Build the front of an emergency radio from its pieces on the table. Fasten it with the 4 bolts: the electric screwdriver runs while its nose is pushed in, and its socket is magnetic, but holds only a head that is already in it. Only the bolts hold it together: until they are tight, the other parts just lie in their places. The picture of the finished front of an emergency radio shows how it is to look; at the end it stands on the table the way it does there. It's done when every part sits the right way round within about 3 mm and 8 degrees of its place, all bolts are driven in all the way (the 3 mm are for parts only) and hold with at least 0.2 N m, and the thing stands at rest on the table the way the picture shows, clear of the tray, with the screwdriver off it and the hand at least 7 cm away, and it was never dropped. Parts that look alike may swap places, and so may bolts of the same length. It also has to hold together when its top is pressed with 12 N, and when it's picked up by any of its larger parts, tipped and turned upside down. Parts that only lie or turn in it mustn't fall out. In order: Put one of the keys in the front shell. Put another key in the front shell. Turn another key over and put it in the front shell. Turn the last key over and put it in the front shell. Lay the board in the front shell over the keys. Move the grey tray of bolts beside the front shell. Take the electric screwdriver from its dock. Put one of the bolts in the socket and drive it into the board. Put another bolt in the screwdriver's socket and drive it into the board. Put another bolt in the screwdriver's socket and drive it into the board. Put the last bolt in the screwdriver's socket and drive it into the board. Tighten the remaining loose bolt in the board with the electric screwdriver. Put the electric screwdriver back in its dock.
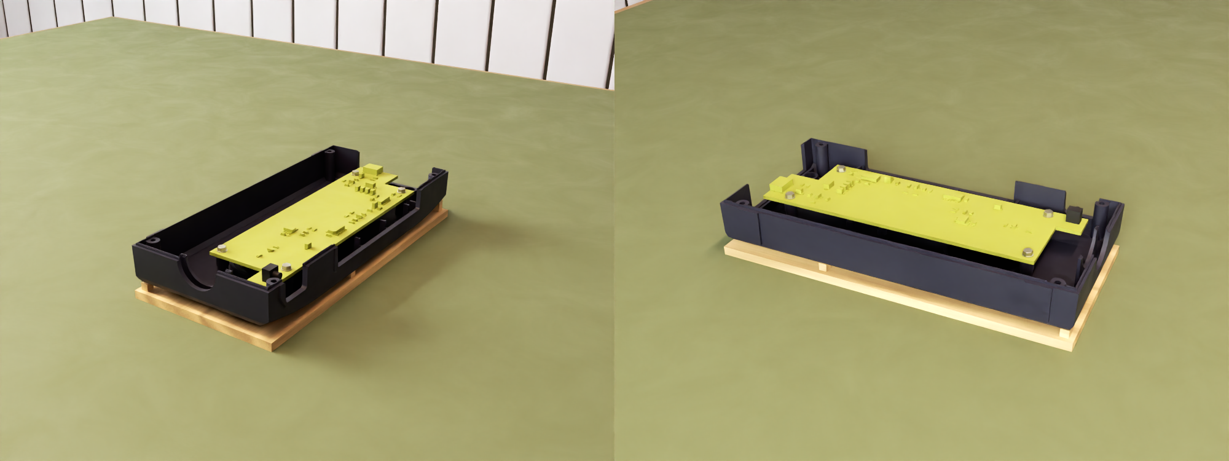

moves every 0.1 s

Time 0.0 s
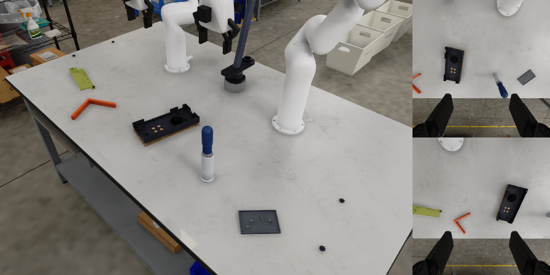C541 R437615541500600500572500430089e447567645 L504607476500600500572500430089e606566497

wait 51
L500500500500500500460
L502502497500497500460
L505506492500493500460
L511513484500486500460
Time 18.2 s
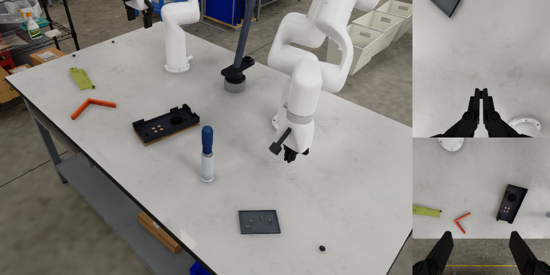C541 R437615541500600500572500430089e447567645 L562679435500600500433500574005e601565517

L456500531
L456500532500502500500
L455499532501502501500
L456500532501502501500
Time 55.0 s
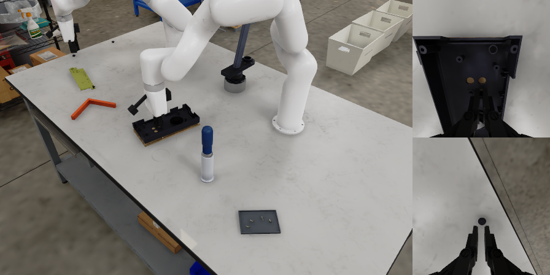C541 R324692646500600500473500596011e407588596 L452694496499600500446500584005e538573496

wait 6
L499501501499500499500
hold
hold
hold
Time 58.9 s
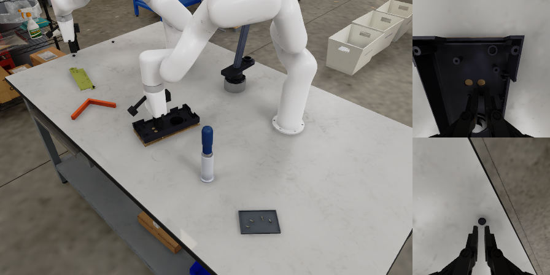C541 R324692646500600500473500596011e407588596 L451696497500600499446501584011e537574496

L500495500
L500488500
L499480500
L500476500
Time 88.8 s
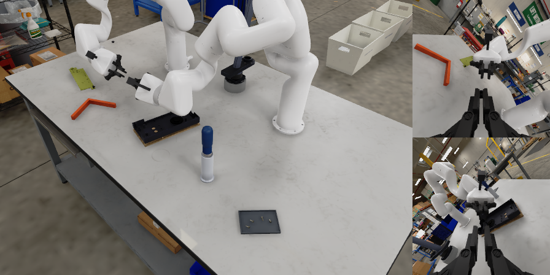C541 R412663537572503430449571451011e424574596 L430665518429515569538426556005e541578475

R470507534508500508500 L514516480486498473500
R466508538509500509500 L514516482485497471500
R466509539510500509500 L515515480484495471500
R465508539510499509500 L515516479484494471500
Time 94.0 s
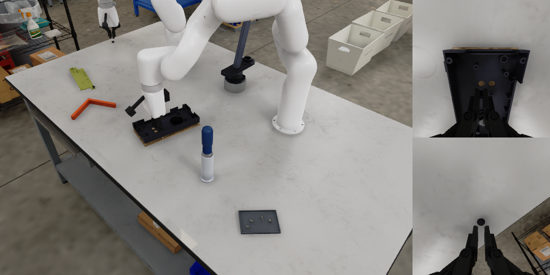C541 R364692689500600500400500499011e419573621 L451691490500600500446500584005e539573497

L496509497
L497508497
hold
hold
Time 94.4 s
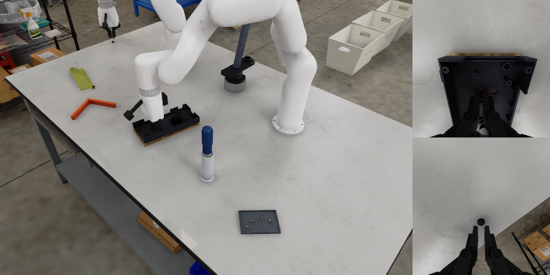C541 R364692689500600500400500499011e419573621 L450695489501600500446500584005e536575497

hold
hold
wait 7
L500500500501500500500
hold
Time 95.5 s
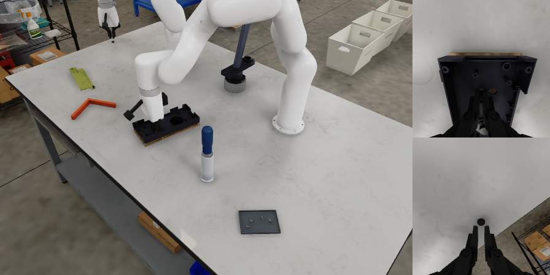C541 R364692689500600500400500499011e419573621 L449694489501600501446500584005e536575496

L500501500501500501500
L500502500
L500503500
L499503500
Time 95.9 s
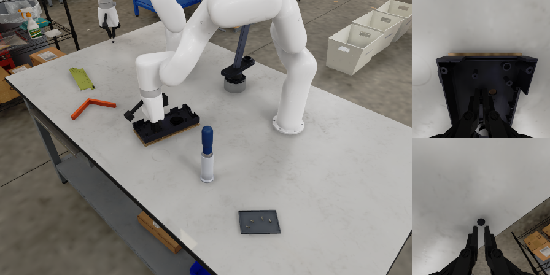C541 R364692689500600500400500499011e419573621 L449695489500600502446499584005e536575496

L500504500
hold
L501502500
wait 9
L500501500500500500514
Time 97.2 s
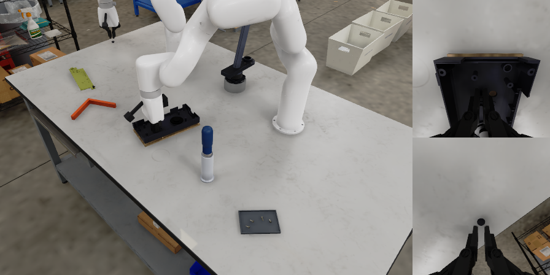C541 R364692689500600500400500499011e419573621 L449696489499600501446499584005e536575496

L500501500500500500505
hold
L500501500
L500499499
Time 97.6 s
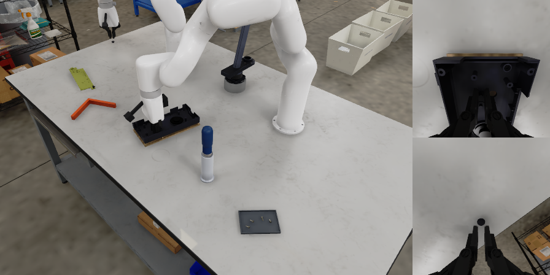C541 R364692689500600500400500499011e419573621 L449696489499600501446499584011e536575496

L500493500
L500485500
L498476500
L499471500
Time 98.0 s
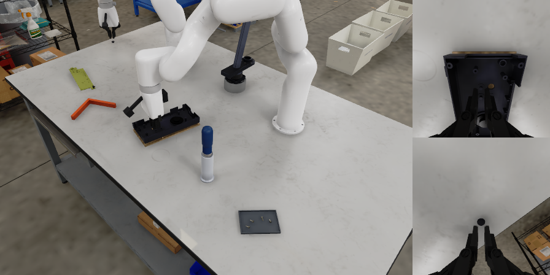C541 R364692689500600500400500499011e419573621 L450689489500600501446499584011e539573497

L500468500
L499470500
L500477500
L500485500
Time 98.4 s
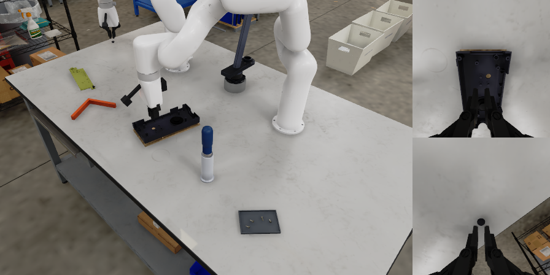C541 R364692689500600500400500499011e419573621 L450678489499600501446498584011e544570497

hold
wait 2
L500500500
hold
hold
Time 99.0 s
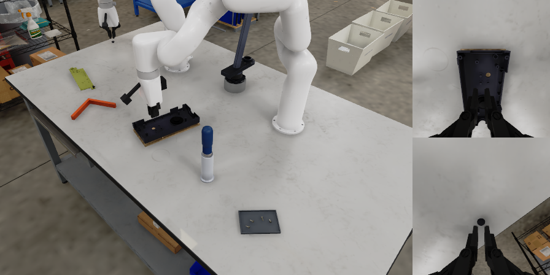C541 R364692689500600500400500499011e419573621 L449677489499600501446499584011e545569497

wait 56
R500500500500500500521
hold
hold
hold
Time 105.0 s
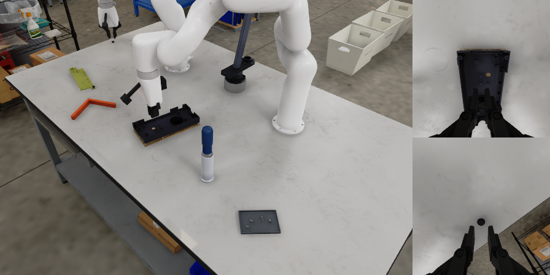C541 R364692689500600500400500499028e419573621 L449677489499600501446499584011e545569497

hold
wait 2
R500502499
R500504498
R501506497
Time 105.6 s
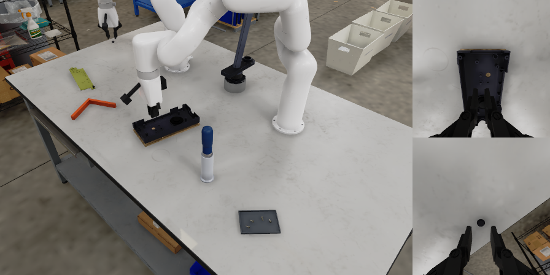C541 R364693689500600500400500499032e419574621 L449677489499600501446499584011e545569497

R500505497
R500505497
R500505497
R500505499
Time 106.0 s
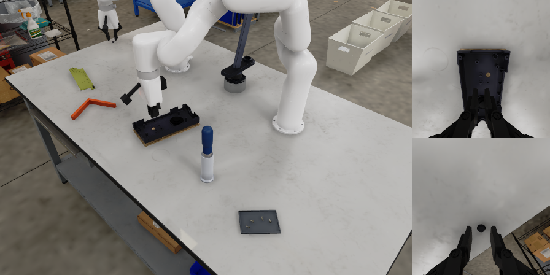C541 R365695688500600500400500499032e418574620 L449677489499600501446499584011e545569497

R499505499
R499505500
R500506500
R501505501
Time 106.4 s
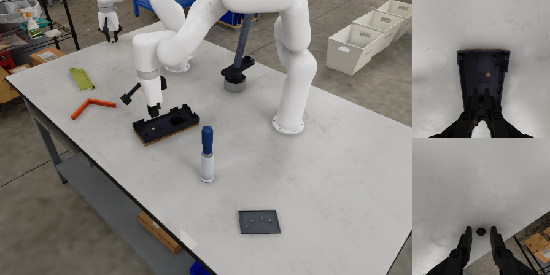C541 R364697688500600500400500499032e417575621 L449677489499600501446499584011e545569497

R500505499
R500503500
R500503500
R500502501
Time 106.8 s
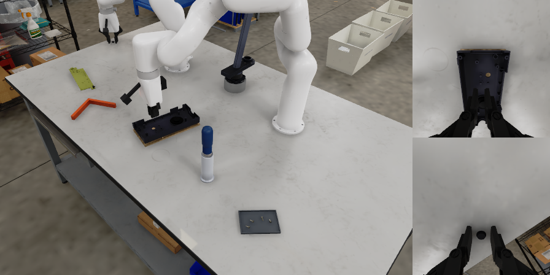C541 R365699688500600500400500499032e416576621 L449677489499600501446499584011e545569497

R500503500
R500500500
hold
hold
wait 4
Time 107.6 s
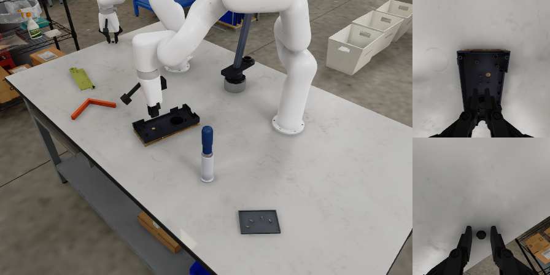C541 R365699688500600500400500499032e416576621 L449677489499600501446499584011e545569497

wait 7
R500500500500500500488
R500498499
R500495499
R500495499
hold
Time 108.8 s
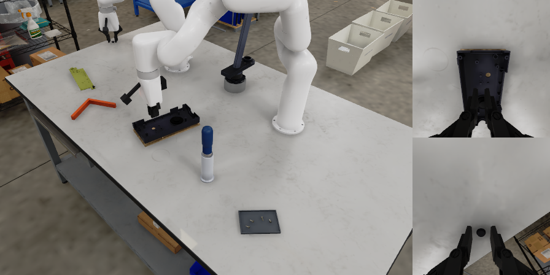C541 R365698687500600500400500499028e417575621 L449677489499600501446499584011e545569497

hold
hold
hold
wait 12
R500499500500500500480
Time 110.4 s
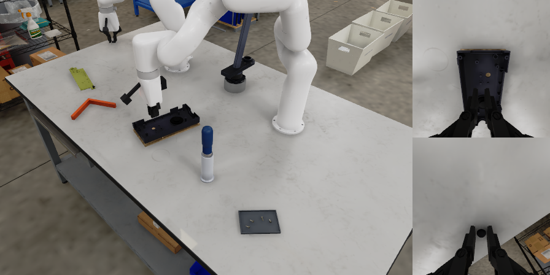C541 R365698687500600500400500499020e417575621 L449677489499600501446499584011e545569497

hold
hold
hold
hold
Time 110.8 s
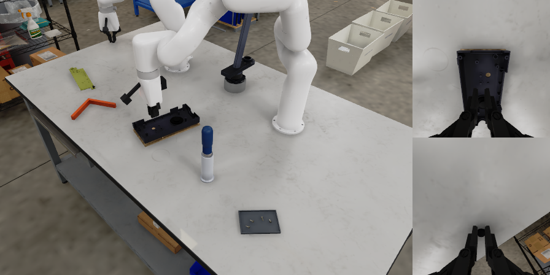C541 R365697687500600500400500499012e417575621 L449677489499600501446499584011e545569497

hold
hold
hold
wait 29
R500495500 L499499502502501502500
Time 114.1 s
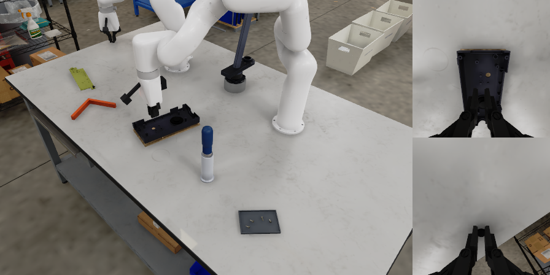C541 R365697687500600500400500499011e417575621 L449677489499600501446499584011e545569497

R500488500 L497498504505503505500
R501477496498500498500 L495495508510505510500
R503470489496500496500 L493494513514507516500
R503462480494500494500 L491492515517509521500
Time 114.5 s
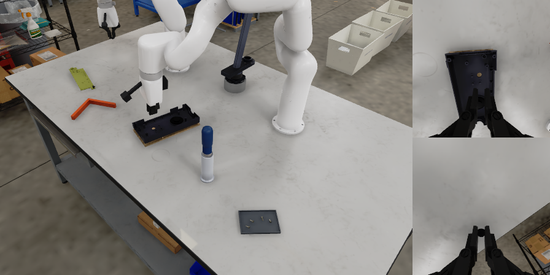C541 R365689685502600497400502499011e423571620 L447675492486598514453481586011e549568496

R506459472491500491500 L491491517519510524500
R505463462489500489500 L491490516519509525500
R504472455488500488500 L490490517518509527500
R500484448489499488500 L490490517517509528500
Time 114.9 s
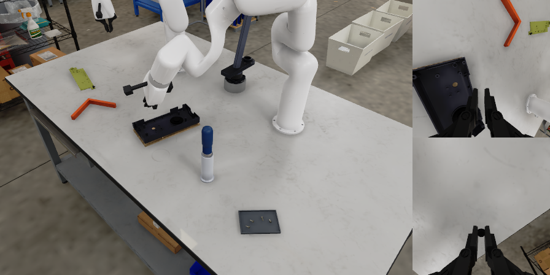C541 R368675671515598484401515498011e431567619 L443671499458581541478447582011e553566494

R497491444489499489500 L490491518517508528500
R496497443489500489500 L490490517517506528500
R495499443489500489500 L489489519516506529500
R495500444490500490500e486507488 L489489518516505530500
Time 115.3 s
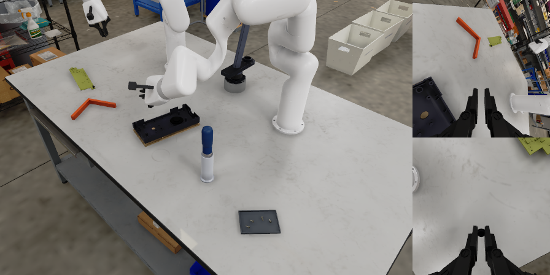C541 R366672648530591471405529494011e429568616 L439667507437548561512428569011e551568488

R495500443490500490500 L489489518515504530500
R494500442490500490500 L488490518514503528500
R495500446490500490500 L486490518512502524500
R496500445489500490500 L485494518509501517500
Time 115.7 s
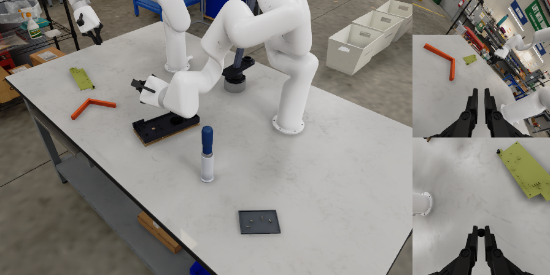C541 R365672625542581460410542489011e423571611 L434663514428509569543428554011e543575478

R499498445489500490500 L484497519505500509500
R503498444489500490500 L484497519
R506497444489500490500 L487499516501500501500
R511497446489501489500 L492501507
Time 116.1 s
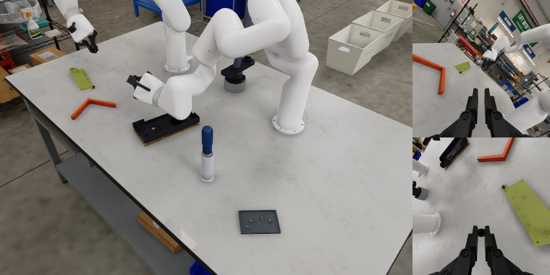C541 R366671602553568449417552482011e419574608 L427662521428500569549429551011e538580476

R515496447489501489500 L497500504
R521497449489500489500e498503490 L499500500500500500500
R523495452489500490500
R528495453489500490500
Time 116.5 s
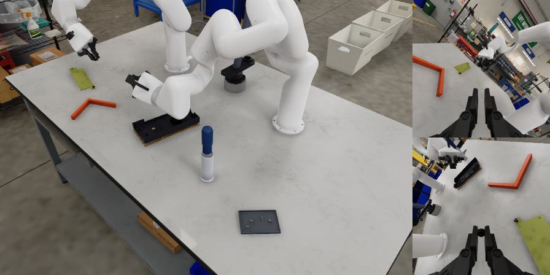C541 R374670581563550440426561474011e418576604 L426662522428500570549429551011e537580476

R531494455490501490500
R534494456490501490500
R534493459490500490500
R536493459490500490500
